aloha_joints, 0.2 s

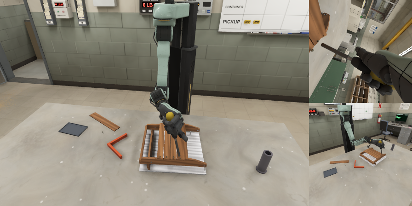R joints -35 23 100 31 -42 -98, 668 474 235, 92 31 -24, -27 94 19, 0, tips 79 115 95, 28 40 87, 7 39 85, -14 34 72. Torso joints 534. Base. Camera 1148 823 768, -64 -56 -53, -65 76 -1
[-0.605, 0.409, 1.738, 0.539, -0.727, -1.717, 0.00, 0.079, 0.115, 0.095, 0.028, 0.040, 0.087, 0.007, 0.039, 0.085, -0.014, 0.034, 0.072, 0.534, 0.000, 0.000, 0.000]

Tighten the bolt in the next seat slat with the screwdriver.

[-0.632, 0.495, 1.711, 0.391, -0.896, -1.682, 0.00, 0.079, 0.115, 0.096, 0.028, 0.041, 0.084, 0.007, 0.041, 0.078, -0.015, 0.038, 0.066, 0.534, 0.000, 0.000, 0.000]
